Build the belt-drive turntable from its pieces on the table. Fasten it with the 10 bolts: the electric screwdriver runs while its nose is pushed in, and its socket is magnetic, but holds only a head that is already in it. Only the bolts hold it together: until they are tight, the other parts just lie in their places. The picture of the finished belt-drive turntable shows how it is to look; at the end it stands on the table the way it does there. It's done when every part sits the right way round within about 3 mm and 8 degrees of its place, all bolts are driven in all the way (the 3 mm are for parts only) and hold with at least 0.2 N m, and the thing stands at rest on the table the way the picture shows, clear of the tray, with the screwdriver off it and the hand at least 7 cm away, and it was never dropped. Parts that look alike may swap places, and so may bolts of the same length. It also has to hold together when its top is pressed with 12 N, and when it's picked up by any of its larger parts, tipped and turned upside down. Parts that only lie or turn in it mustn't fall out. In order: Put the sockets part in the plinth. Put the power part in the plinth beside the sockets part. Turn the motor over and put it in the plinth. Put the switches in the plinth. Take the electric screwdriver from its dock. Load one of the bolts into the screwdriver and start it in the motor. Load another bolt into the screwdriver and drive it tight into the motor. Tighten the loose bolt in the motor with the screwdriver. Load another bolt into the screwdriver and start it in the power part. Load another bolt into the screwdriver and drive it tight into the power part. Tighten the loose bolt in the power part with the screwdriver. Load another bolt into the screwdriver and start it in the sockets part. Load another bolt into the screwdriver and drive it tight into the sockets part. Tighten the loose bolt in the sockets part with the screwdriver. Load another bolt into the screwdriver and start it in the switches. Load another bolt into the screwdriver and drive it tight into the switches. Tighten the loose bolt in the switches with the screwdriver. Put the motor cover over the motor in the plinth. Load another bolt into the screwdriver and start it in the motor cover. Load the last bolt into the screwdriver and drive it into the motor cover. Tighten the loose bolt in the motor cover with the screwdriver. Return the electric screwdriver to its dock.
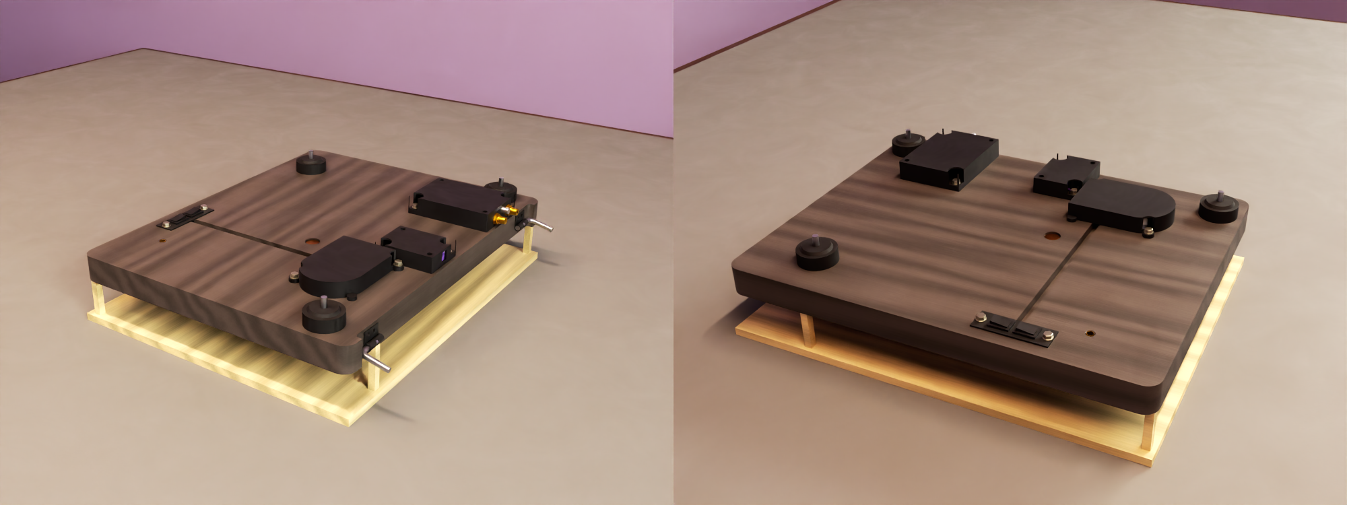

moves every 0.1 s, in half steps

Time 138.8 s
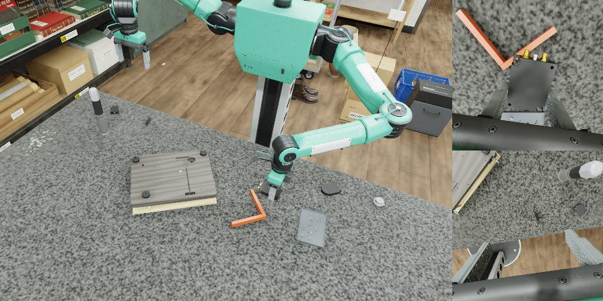C544 R421661532500600500408500540110e417595625 L559725432500600500546500589054e647656458

L394492528500534500500
L396492528500534502500
L396492528500536502500
L394492528500536502500
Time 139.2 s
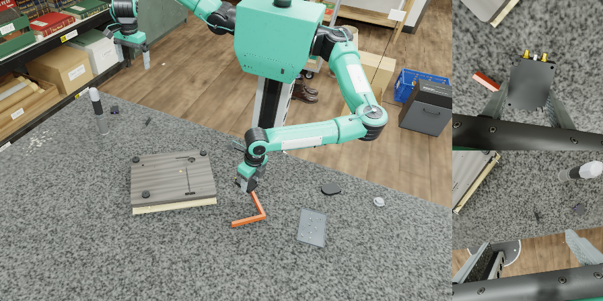C544 R421661532501600500408500540110e417595625 L533724438500600500569500572054e627657454

L394492528498534500500
L394492528498534500500
L394490528498534502500
L393490526500534502500
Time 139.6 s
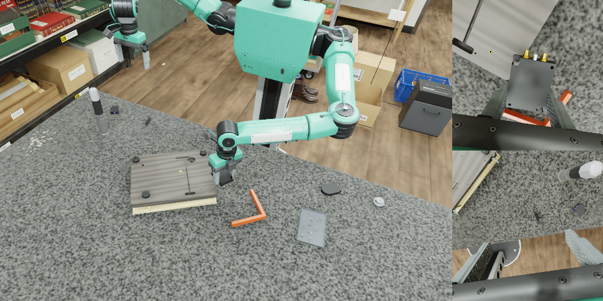C544 R421661532501600500408500540110e417595625 L510723443500600500585500553054e605657455

L393490526500534502500
L396490528498534500500
L402490528498532500500
L410492527498528502500
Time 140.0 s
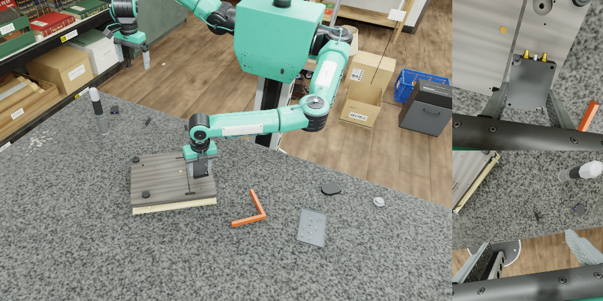C544 R421661532501600500408500540110e417595625 L488721449500600500595500531054e582655461

L429494522500522502500
L452494515500516502500
L477494507498510502500
hold
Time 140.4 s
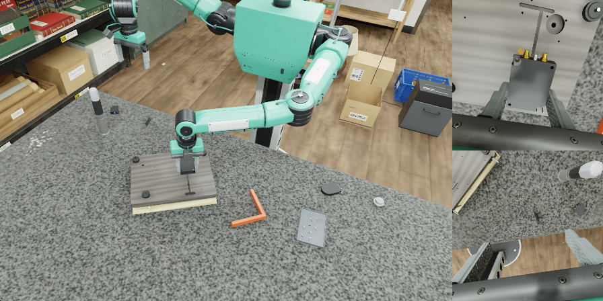C544 R421661532501600500408500540110e417594625 L479721451499600500598501521054e571655466

L502498500500500500500
hold
L502498502
hold
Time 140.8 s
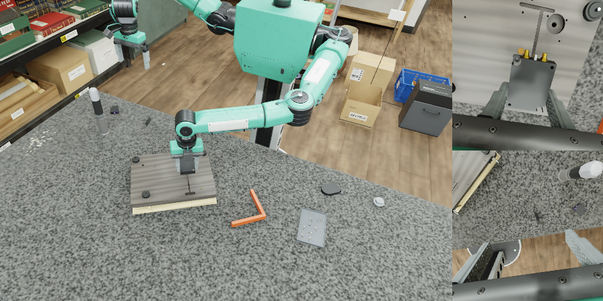C544 R421661532501600500408500540110e417594625 L478721451499600500598501521054e571655467

hold
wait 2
B500494500
B500483500
B500469500
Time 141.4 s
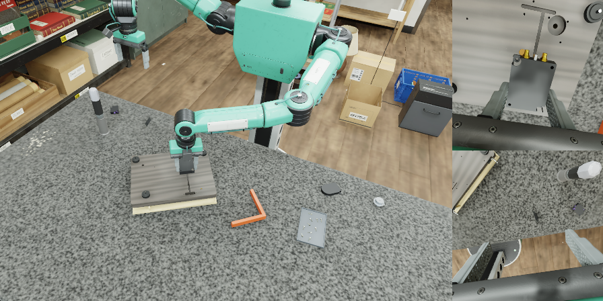C544 R419660533500600501408500540110e415595626 L477720452499600501598501521054e568655468

B500457500
B500448500
B500443499
B500443499
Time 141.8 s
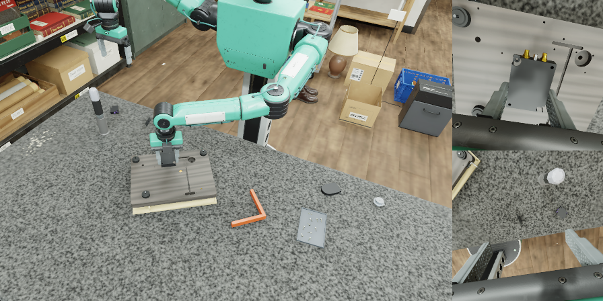C544 R402661541501600500408500540110e396595634 L460721459499600500598501521054e549655476

L504496501 B500447500
B500455500
B500465499
B500479499
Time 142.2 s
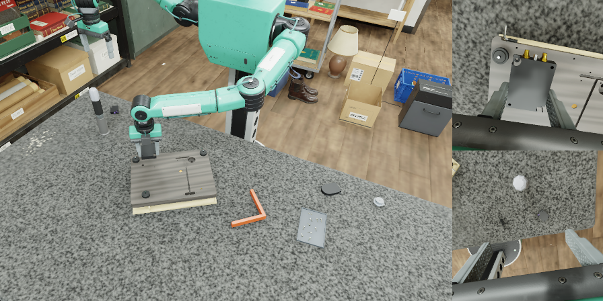C544 R381661550501600500408501540110e379594642 L439721469500600500598500521054e532655483

hold
hold
hold
hold
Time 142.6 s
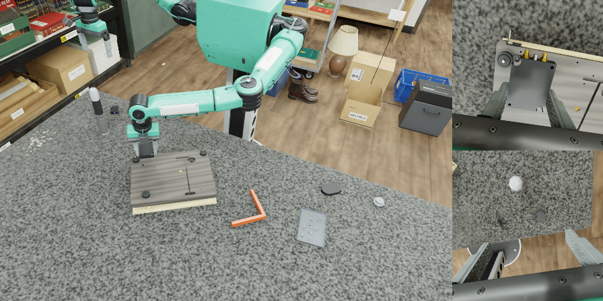C544 R381660550500600501408500540110e377594643 L438720469499600501598501521054e530655484

hold
hold
hold
hold
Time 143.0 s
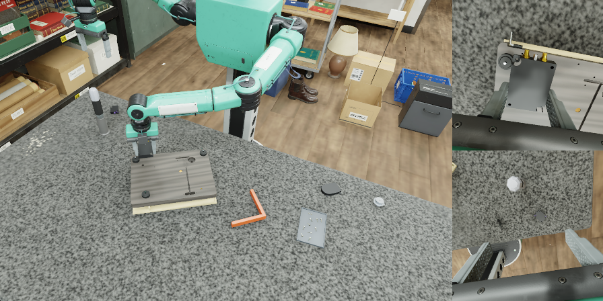C544 R379661551501600500408501540110e377595643 L437721469499600500598501521054e529655484

hold
hold
hold
hold
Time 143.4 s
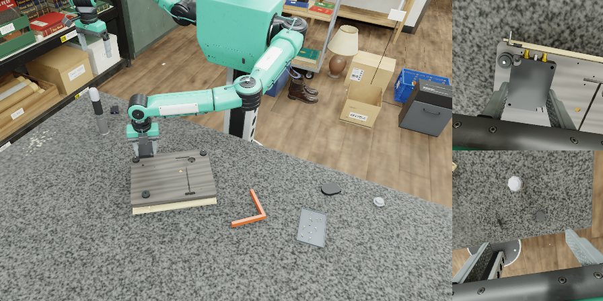C544 R380661551501600500408500540110e377595643 L437720469499600500598501521054e530655484

hold
hold
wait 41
L504506499
L503518497
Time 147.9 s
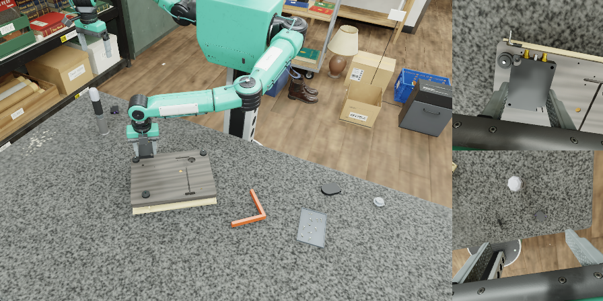C544 R380661551501600500408500540110e377594643 L438722469499600500598501521054e530655484

L503530497
L502536500
L502532502
L504524501
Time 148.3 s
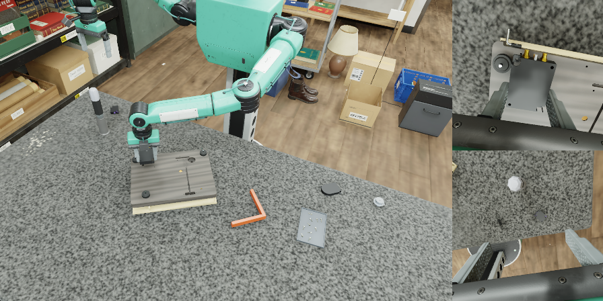C544 R380661551501600500408500540110e377595643 L437728468499600500598501521054e529659486

L504516501500500500500
L504512501
L502508502
L502504502
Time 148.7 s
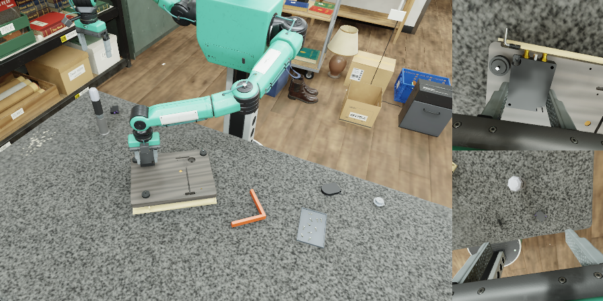C544 R380661551501600500408500540110e377594643 L438732468500600501598500521054e528660486

L502500502
hold
L504498501
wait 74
L504500501
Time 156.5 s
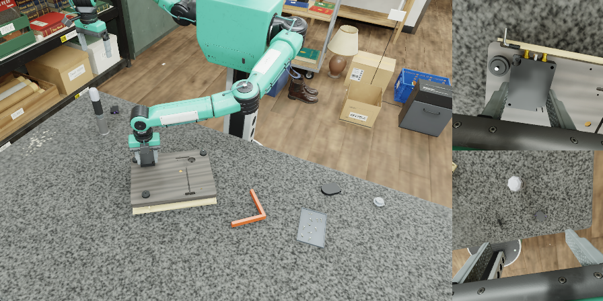C544 R380661551501600500408500540110e377594643 L438732468500600501598500521054e528660486

L505504503500500498500
L505506503
L503506503
L502506502
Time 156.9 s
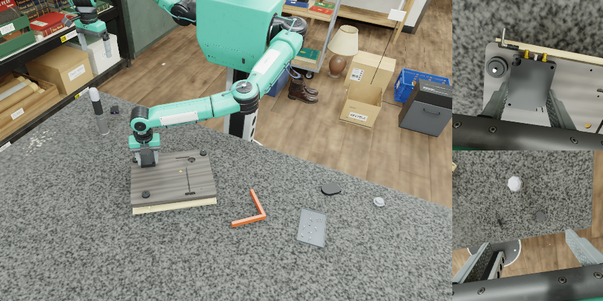C544 R380661551501600500408500540110e377594643 L438733469501600500598499521054e528661487

L502506502
L504506501
L505506503
hold
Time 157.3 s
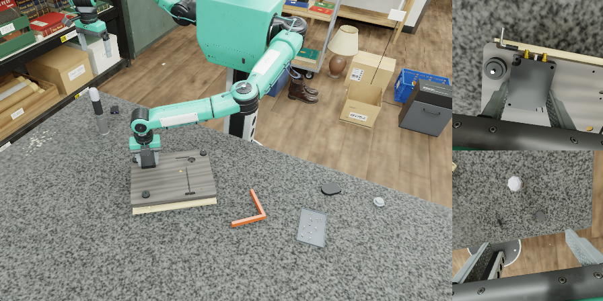C544 R380661551501600500408500540110e377594643 L438735469500600500598500521054e528662487

L502498502
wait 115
L502498502500500500514
L502498502500500500510
hold
